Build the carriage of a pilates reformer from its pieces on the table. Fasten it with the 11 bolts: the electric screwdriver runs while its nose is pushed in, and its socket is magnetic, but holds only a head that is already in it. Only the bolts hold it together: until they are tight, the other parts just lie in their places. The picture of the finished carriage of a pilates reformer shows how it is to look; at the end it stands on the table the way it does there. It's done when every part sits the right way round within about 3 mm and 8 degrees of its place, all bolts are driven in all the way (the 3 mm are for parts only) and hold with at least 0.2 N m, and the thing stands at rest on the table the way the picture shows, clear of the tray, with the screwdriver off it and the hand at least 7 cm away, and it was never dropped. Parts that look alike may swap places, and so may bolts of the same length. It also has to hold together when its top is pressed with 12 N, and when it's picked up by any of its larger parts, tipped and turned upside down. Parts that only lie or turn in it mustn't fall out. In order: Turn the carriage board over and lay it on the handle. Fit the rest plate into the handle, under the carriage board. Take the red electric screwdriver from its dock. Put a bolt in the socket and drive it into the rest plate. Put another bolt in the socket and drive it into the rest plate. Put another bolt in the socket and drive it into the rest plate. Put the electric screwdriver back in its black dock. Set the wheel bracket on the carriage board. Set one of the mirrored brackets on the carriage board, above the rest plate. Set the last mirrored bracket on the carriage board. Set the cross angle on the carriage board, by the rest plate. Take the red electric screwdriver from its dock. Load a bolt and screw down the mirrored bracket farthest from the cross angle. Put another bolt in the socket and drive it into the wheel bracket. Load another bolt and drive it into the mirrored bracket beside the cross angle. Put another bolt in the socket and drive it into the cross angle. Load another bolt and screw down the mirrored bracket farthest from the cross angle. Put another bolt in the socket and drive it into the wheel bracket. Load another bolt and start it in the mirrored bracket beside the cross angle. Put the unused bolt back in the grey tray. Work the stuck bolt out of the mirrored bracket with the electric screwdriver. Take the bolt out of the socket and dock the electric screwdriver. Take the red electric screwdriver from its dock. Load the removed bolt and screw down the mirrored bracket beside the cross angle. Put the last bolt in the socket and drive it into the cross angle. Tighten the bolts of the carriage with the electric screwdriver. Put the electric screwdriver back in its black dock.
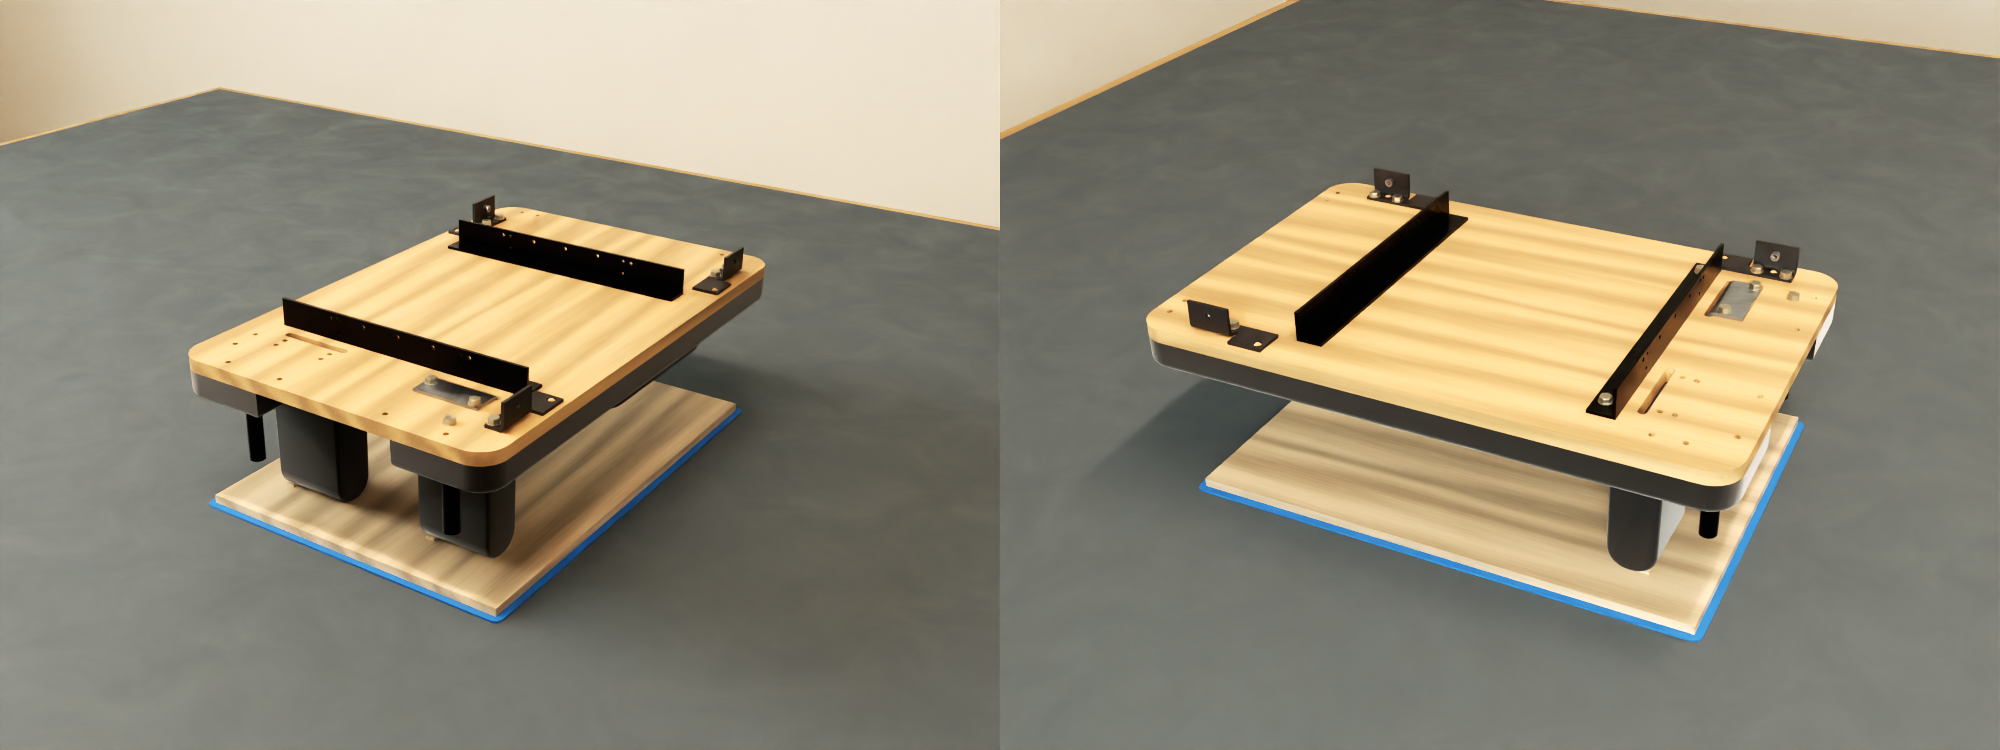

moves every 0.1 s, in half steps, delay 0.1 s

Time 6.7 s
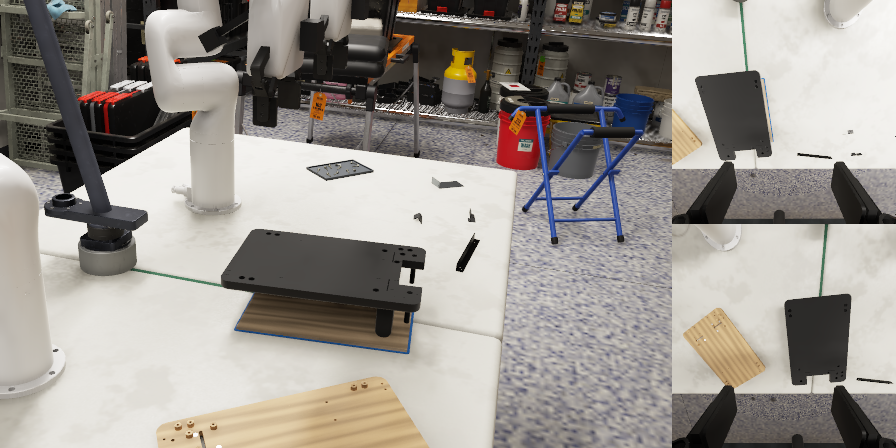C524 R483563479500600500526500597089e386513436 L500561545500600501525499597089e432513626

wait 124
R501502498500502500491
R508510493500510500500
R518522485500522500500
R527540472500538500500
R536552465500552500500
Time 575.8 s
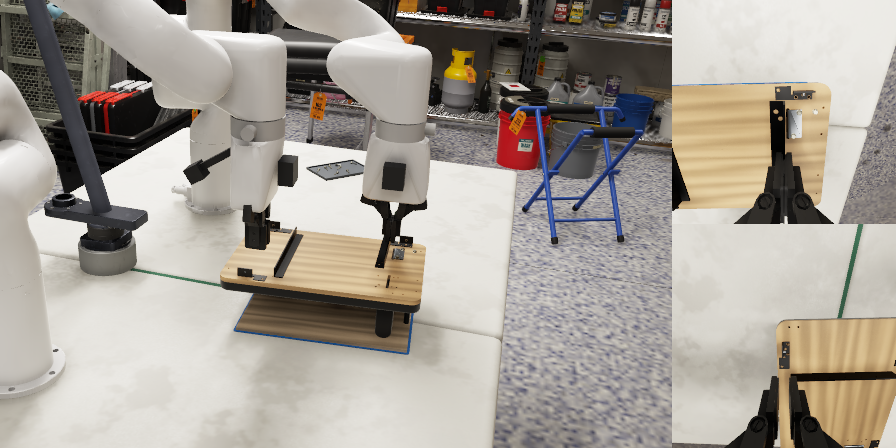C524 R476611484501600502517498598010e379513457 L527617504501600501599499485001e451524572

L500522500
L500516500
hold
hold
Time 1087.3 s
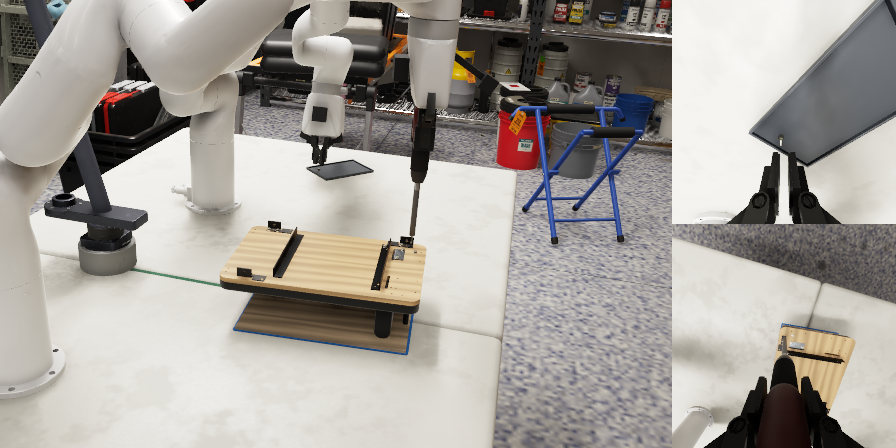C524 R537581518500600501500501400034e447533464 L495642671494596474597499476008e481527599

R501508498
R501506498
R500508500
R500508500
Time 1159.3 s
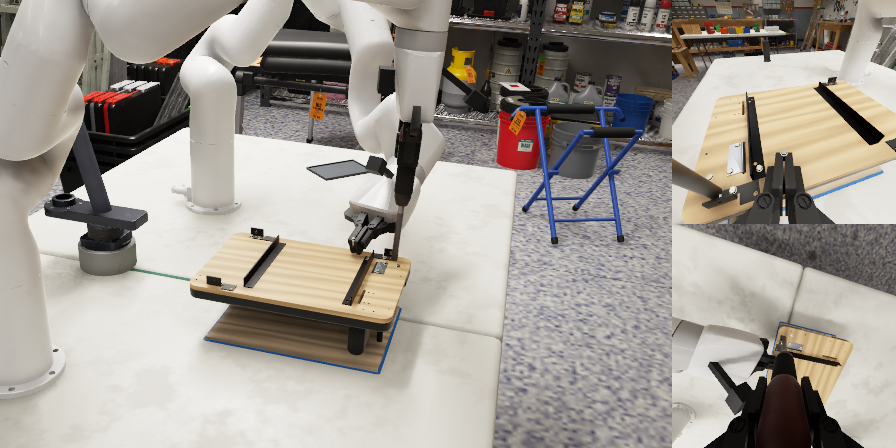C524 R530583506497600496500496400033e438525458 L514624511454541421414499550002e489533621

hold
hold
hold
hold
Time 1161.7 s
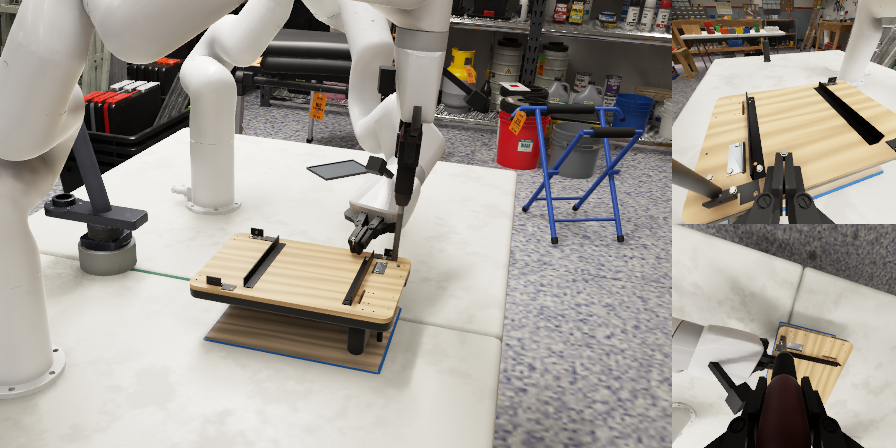C524 R530583506497600496501497400033e438525458 L514624511454541421414499550002e489533621

hold
hold
hold
hold
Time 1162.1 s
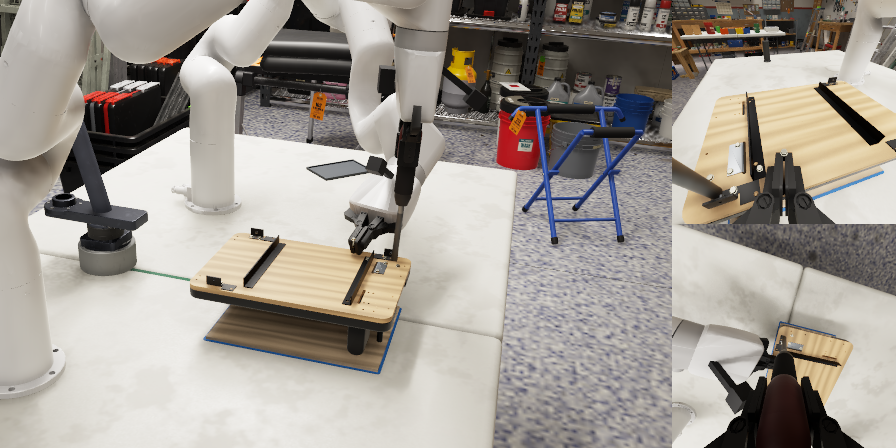C524 R530583506497600496501496400034e438525458 L514624511454540421414499551002e489533621

hold
hold
hold
hold
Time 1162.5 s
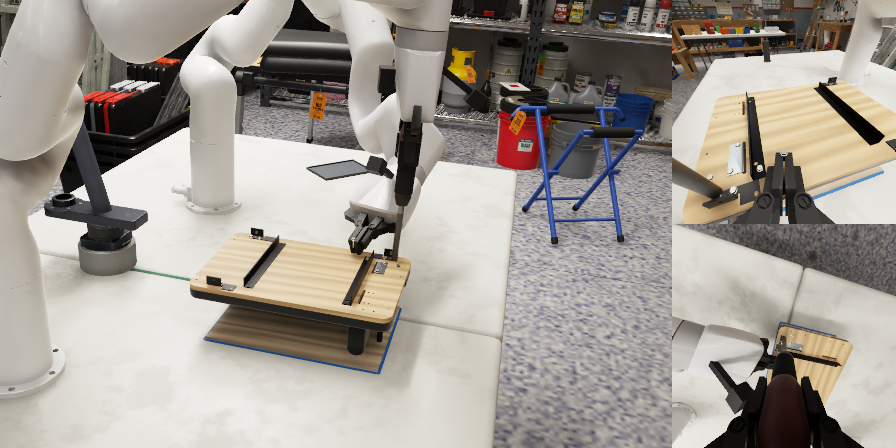C524 R530583506497600497500497400033e438525458 L514624511454540421414499551002e489533621

hold
hold
hold
hold
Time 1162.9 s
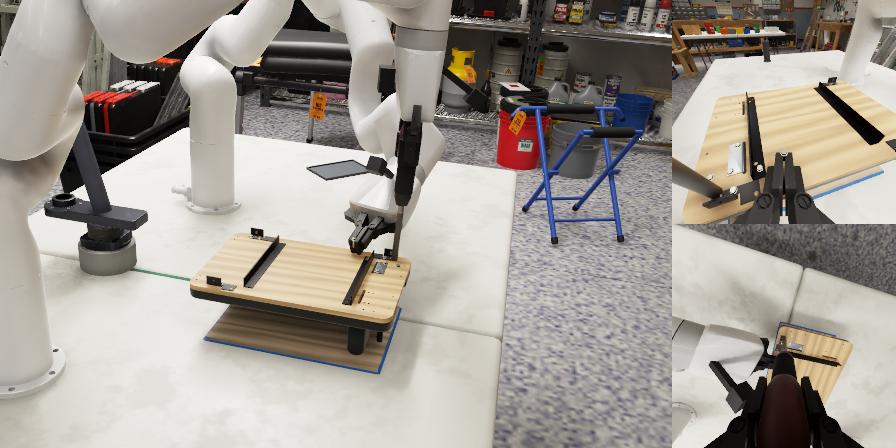C524 R530583506497600497501497400034e438525458 L514624511454540421414499550002e489533621

hold
hold
hold
R502496501
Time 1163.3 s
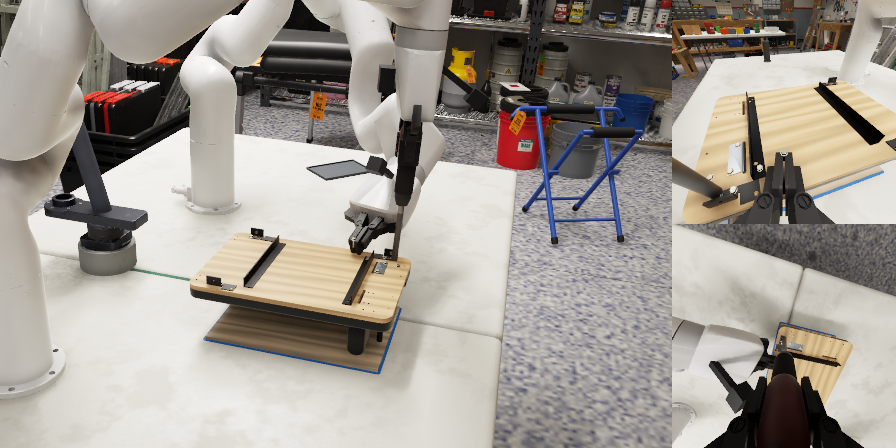C524 R530582506497600497500497400034e438525458 L514624511454540421414499550002e490533621

hold
R502496501
R502494501
R503490499
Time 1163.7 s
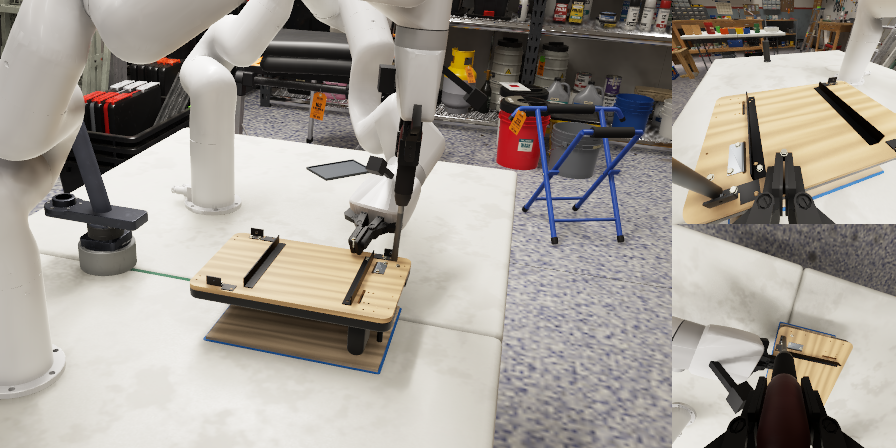C524 R530582506497600496501496400034e438525458 L514624511454540421414499550002e489533621

hold
R503488499
R502488501
hold
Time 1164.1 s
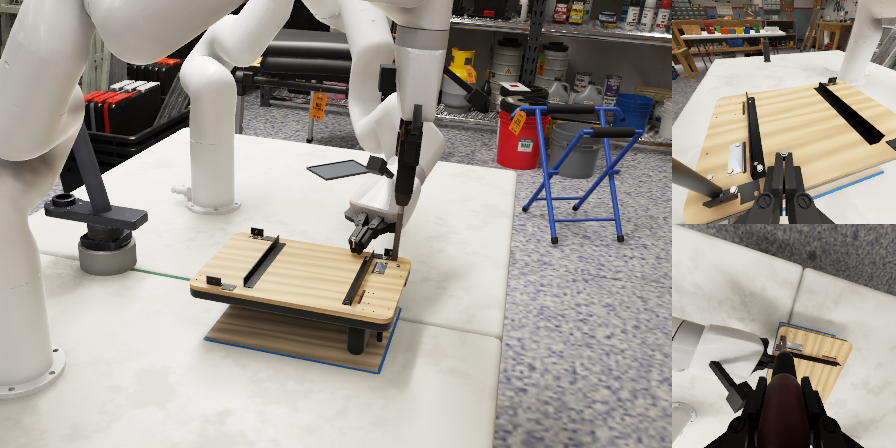C524 R530582506497600497501497400034e438525458 L514624511454540421414499550002e489533621

R502490501
R502488501
hold
hold
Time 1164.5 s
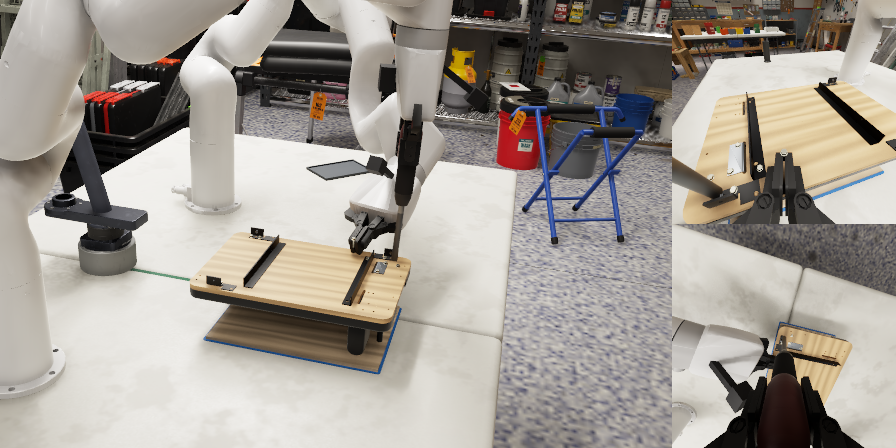C524 R530582506497600496500496400033e438525458 L514624511454540421414499550002e489533621

R502490501
hold
hold
hold
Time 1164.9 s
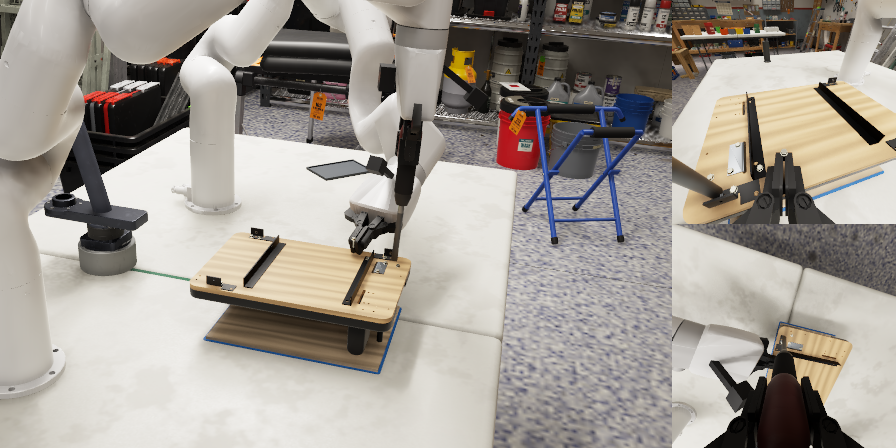C524 R530582506497600496501496400034e438525458 L514624511454540421414499550002e489533621

hold
R502488501
R502486501
R502484501
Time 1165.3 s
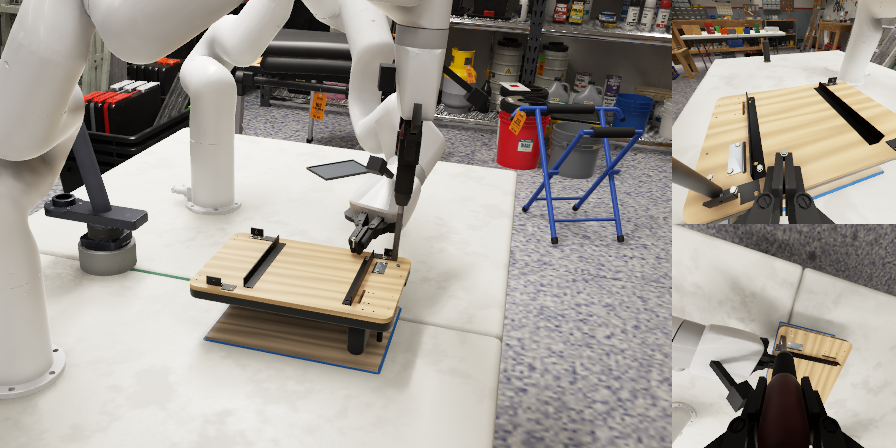C524 R530582506497600496501496400033e438525458 L514624511454540421414499550002e489533621

hold
hold
hold
hold
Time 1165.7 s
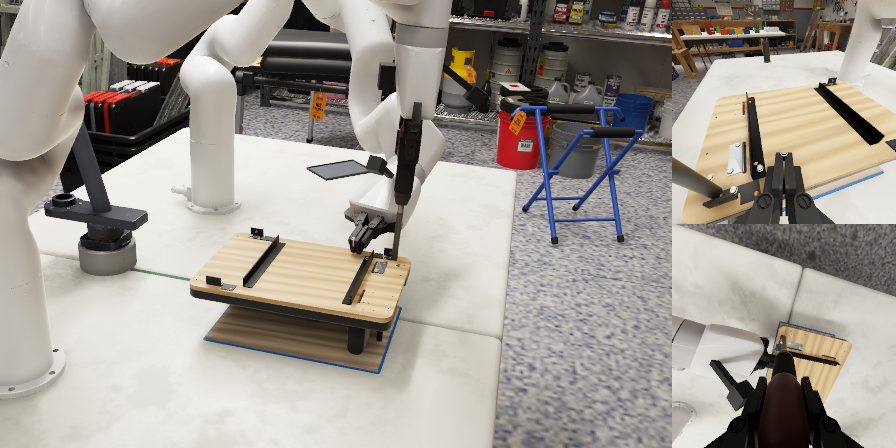C524 R530582506497600496501496400034e438525458 L514624511454540421414499551002e489533621

hold
hold
hold
hold
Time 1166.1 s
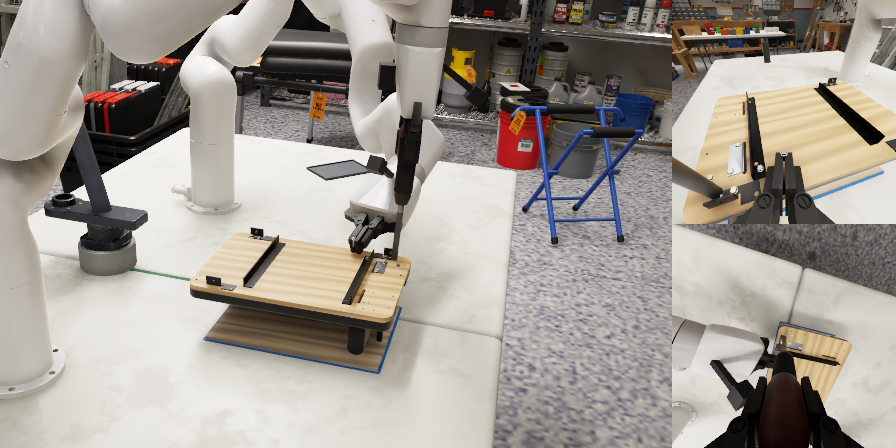C524 R530581506497600496501496400034e438525458 L514624511454540421414500551002e489533621

R503488499
hold
hold
hold
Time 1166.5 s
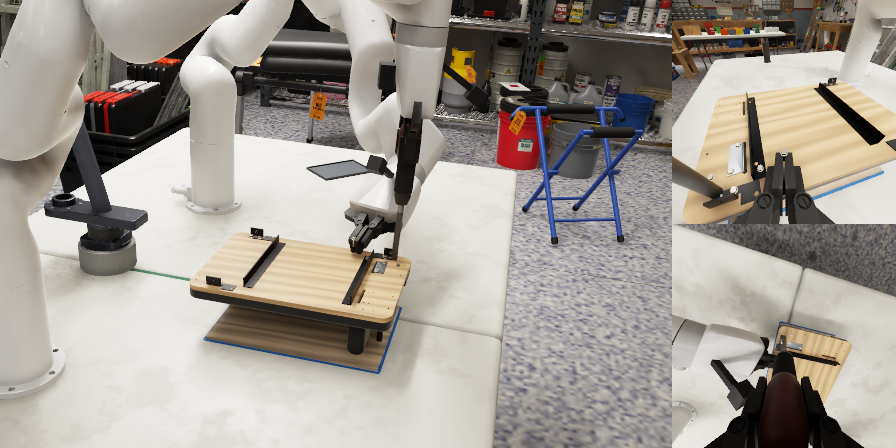C524 R530581506497600497501497400034e438525458 L514624511454540421414500551002e489533621

hold
hold
hold
hold
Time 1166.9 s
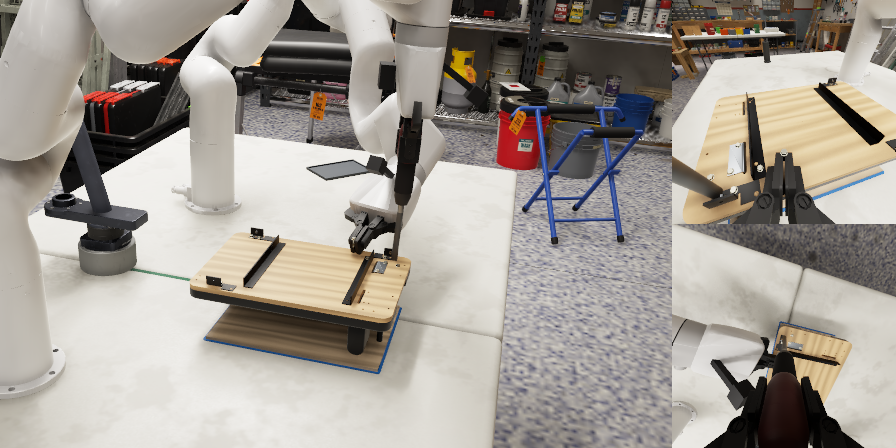C524 R530581506497600496501496400034e438525458 L514624511454540421414499551002e490533621

hold
hold
hold
hold
